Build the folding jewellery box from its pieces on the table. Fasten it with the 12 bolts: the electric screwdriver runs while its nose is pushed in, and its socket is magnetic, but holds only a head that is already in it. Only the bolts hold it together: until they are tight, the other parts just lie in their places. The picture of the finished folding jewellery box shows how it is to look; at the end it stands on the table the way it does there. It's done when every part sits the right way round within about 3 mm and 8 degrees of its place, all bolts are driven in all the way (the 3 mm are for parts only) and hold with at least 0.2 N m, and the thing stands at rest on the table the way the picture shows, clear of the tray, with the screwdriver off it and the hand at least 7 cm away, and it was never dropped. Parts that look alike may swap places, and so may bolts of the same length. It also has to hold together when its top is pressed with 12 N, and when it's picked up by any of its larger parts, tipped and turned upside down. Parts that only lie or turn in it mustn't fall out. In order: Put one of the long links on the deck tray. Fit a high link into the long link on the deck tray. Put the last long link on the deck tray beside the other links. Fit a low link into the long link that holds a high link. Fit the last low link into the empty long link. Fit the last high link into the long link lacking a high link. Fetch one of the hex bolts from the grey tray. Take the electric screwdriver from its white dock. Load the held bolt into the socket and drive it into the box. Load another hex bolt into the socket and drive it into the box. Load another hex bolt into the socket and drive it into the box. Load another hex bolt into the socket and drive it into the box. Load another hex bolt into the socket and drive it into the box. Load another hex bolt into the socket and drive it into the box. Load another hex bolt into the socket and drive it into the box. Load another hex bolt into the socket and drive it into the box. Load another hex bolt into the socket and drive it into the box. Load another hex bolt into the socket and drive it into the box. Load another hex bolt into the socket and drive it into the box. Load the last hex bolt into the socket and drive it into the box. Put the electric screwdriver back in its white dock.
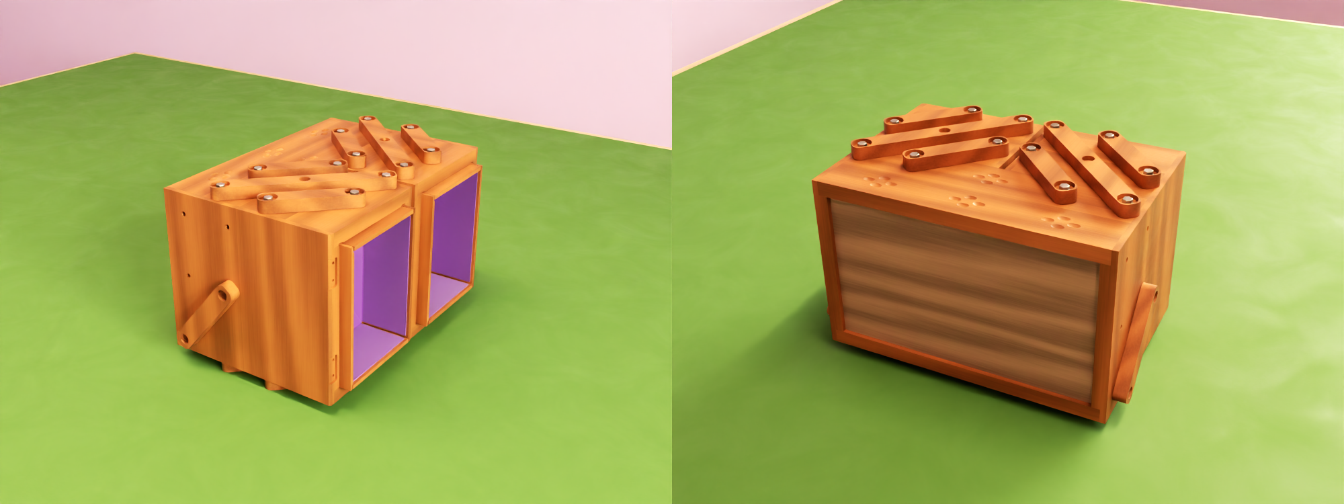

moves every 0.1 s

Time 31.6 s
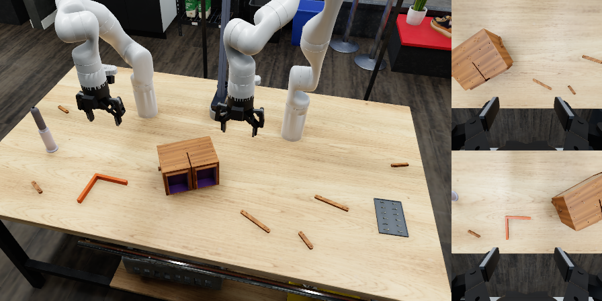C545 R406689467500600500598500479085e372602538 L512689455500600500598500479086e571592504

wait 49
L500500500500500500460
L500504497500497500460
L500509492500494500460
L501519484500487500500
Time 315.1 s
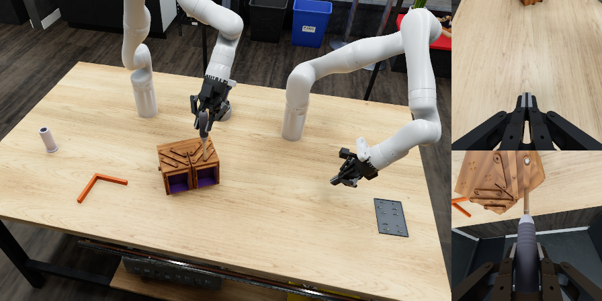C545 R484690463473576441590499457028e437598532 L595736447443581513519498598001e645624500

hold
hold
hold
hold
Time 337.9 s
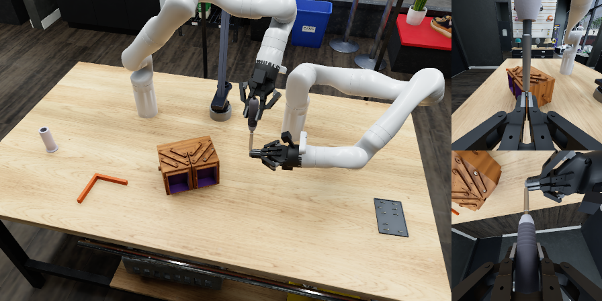C545 R522673458473576441590498456028e468615526 L525715459403515521521499598002e658663480

R501502497
R502502500
R501503503
R499503502
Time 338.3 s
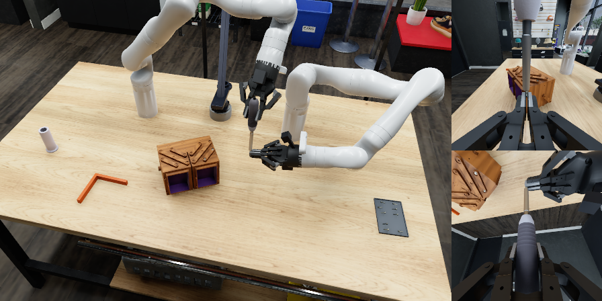C545 R522673458472576441590499456028e468616526 L525715459403515521521499598002e658663480

R498503499
R501503498
R503503499
R501504501
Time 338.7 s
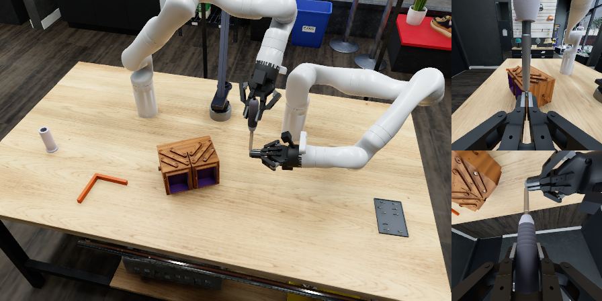C545 R522673458472576442590499456028e468616525 L525715459403515521521499598002e658663480

R499505502
R500507500
R502510498
R504512499
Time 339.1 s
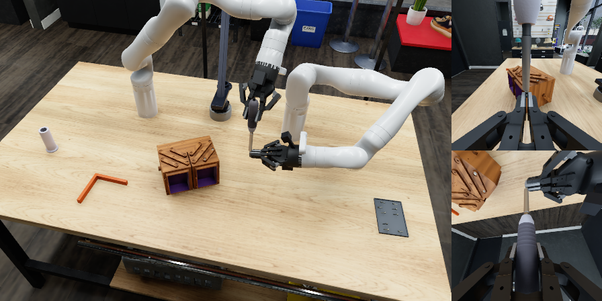C545 R522675458472576441590499456028e468616525 L525715459403515521521499598003e658663480

R503511499
R503508499
R502506499
R501502500
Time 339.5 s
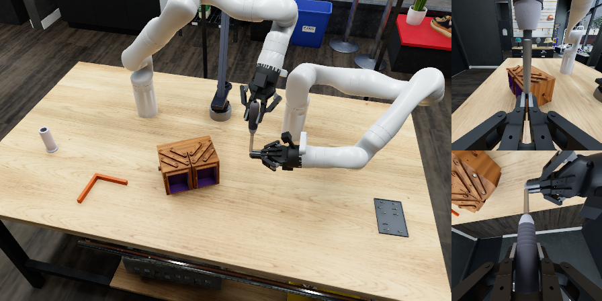C545 R523676458472576442590500456028e469617525 L525716459403515521521499598003e658662480

R501499500
R501499500
R500500500
hold
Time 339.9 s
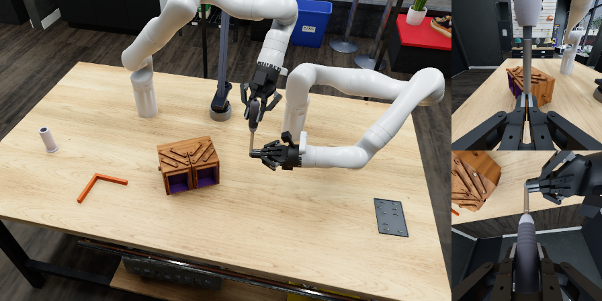C545 R523674458472576441590499456028e469617525 L525715459403515521521499598002e658663480

hold
hold
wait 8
R501501500
hold
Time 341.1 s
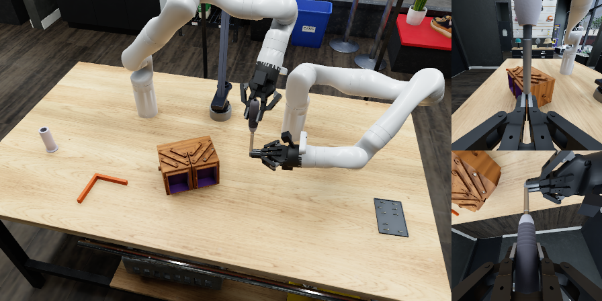C545 R523674458472576442590499456028e469617525 L525715459403514521521499598002e658663480

hold
hold
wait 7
L500499500500500500503
hold
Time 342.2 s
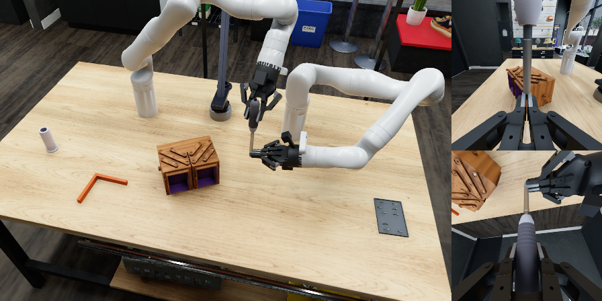C545 R523674458472576441590499456028e469617525 L525715459403515521521499598003e658663480

hold
hold
hold
R497497501 L505499499
R493492502 L511498498
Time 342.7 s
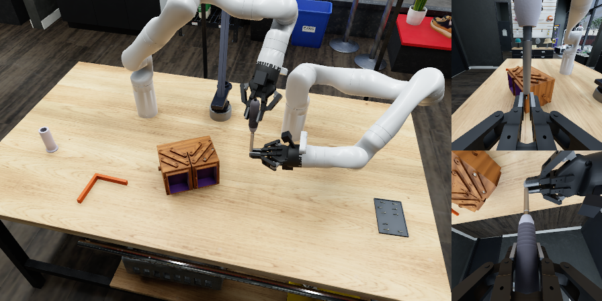C545 R523674458473576441590499457028e469616526 L526715459403514521521499598008e658663481

R483493508 L524500494500500498500
R476498517e473480505 L535503490500500495500
R472503523 L543507490499500490500
R470507525 L547512491499500485500
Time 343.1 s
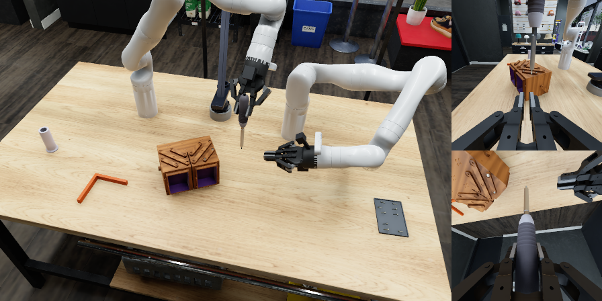C545 R513674464473576441590499457028e458608528 L540716456405522521521498598008e659654488

R468508526 L550515491499499482500
R468509528 L550516491499499482500
R467509527 L550516491499499482500
R467510527 L550516490499499481500
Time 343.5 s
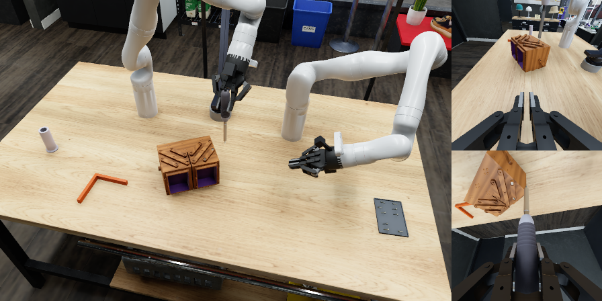C545 R499678476473576441590499457028e445599535 L561722453413546518518494598008e655639496

R471510525 L551516490499499481500
R475510521 L551516491499499481500
R482511514 L550515492499499481500
R490510507 L549515491498498481500
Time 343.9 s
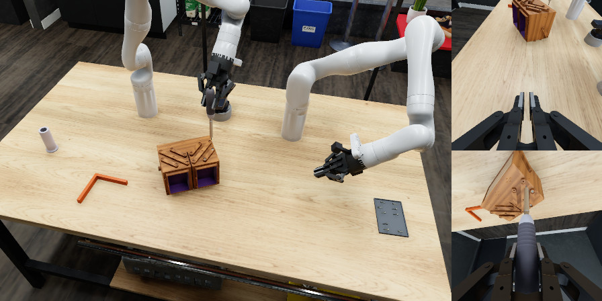C545 R488683484473576441590499457028e437595541 L582729449428568516513491599008e649628500

R497507503 L550516491498498481500
L552516492498498481500
L552515492498498481500
L552514491497497481500
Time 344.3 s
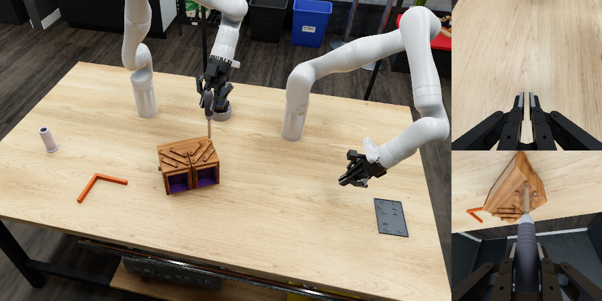C545 R487685485472576441590499456028e437595541 L605736446448585512507491599008e643622501

L551514491497497481500
L552514491497497481500
L551514491497497482500
L551514491497497482500
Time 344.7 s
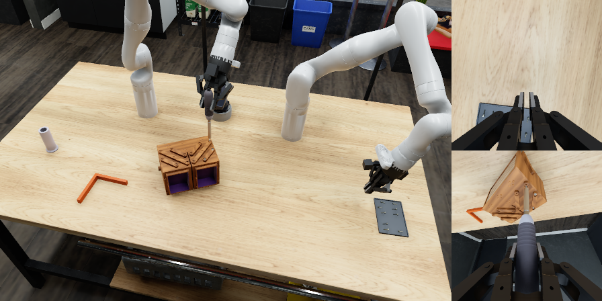C545 R487685485472576441590499456028e437595541 L627742443472596506500494600008e639618500

L545517492496497481500
L539520493496497481500
L525519495497498486500
L511515498498499491500
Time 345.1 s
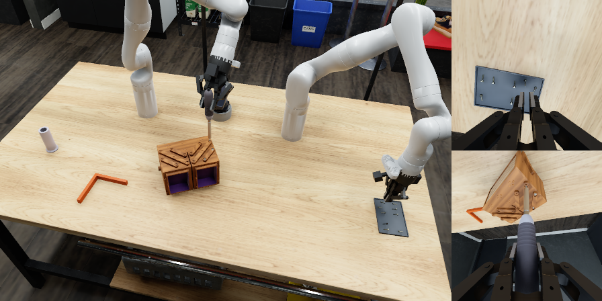C545 R487685485472576441590499456028e437595541 L643750440495600501495498600008e635617496

L502510499498500495500
hold
L500500500500500499500
hold
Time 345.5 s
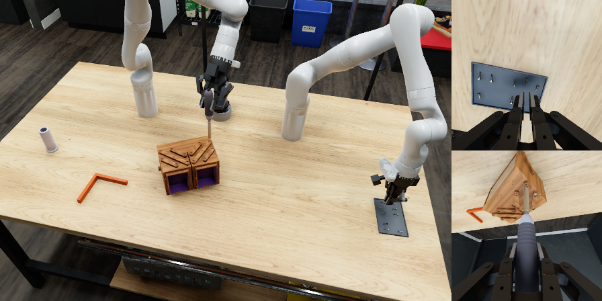C545 R487685485472576441590499456028e437595541 L644752440500600500495500600008e633616494

hold
hold
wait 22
R500500500 L498504500500501500500
R500502500 L495510500500502500500
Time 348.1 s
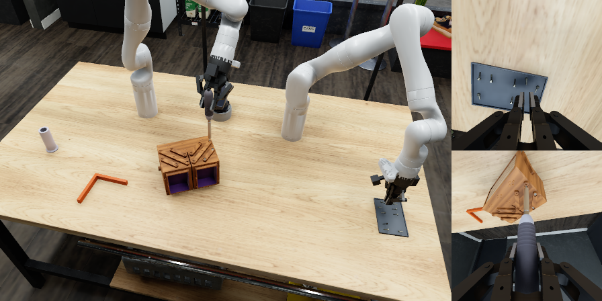C545 R487685485473576441590499456028e437595541 L644753440500600500496500600008e633617494

R500503500 L493514500500502500500
R500504500 L496514500
R500503500 L498511500500501500500
R500503500 L498509500500501500500
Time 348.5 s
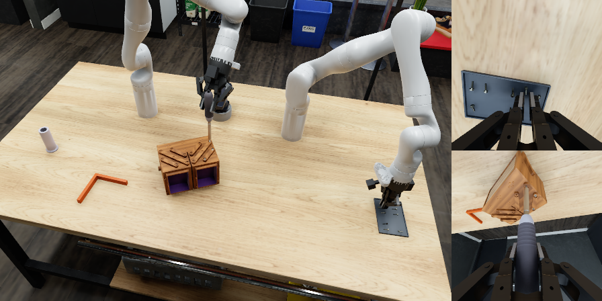C545 R487687485472576441590499456028e438595541 L642759440500600501498499600008e634619491

L499505499
R500501499 L500504500
hold
R500500500
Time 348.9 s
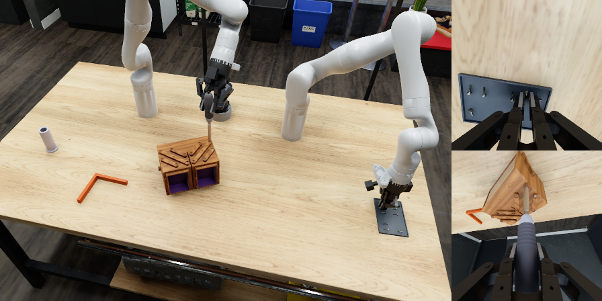C545 R487688485472576442590499456028e438595540 L641760440500600500498500600008e634620490

R500499501 L501503500
R500499502
R500499500
R500500498
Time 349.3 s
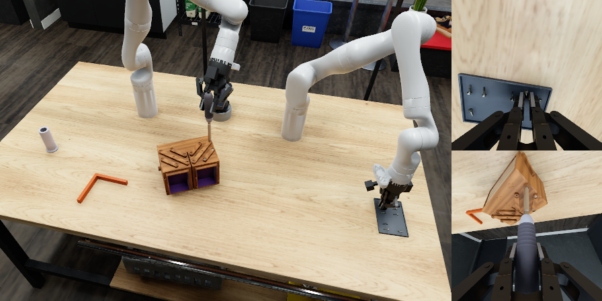C545 R487688485473576441590499457028e438595541 L641760440500600500498500600008e634620490

R501501499
R502501501
R502501502
R500501501
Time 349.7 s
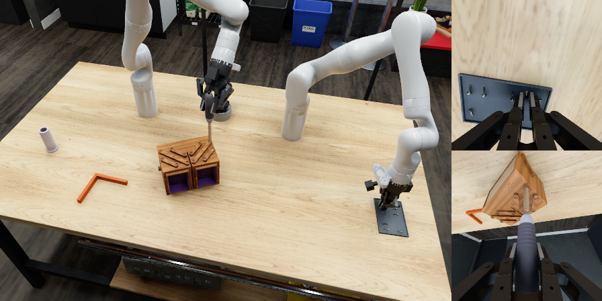C545 R488688485472576441590499456028e439595540 L641760440500600500498500600008e634620490

R500501500
hold
hold
hold
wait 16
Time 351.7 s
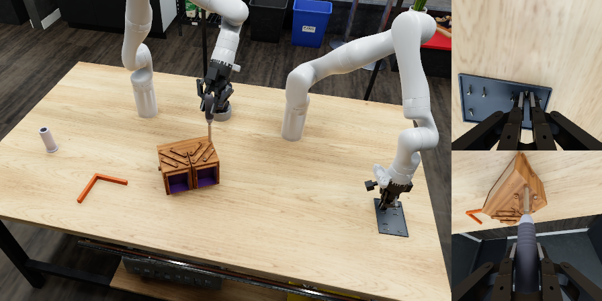C545 R487689485472576441590499456028e439596540 L641760440500600500498500600008e634620490

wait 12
L501503500500500500495
hold
hold
hold
hold
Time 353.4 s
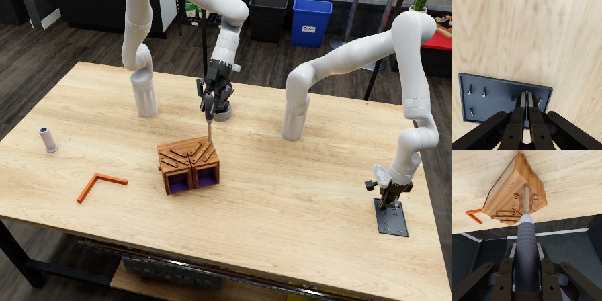C545 R487689485472576441590499456028e439596540 L642760439500600500498500600002e634620490

hold
L500503501500500500504
hold
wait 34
R500501500 L500499501
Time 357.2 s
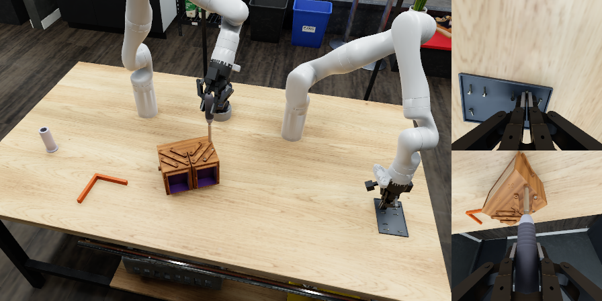C545 R487689485472576441590499456028e439595540 L642760439500600500498500600002e634620490

R500504500 L500493501
R500506500 L493484502501501503500
R500507501 L481476503501502507500
R500508501 L468477506503503512500
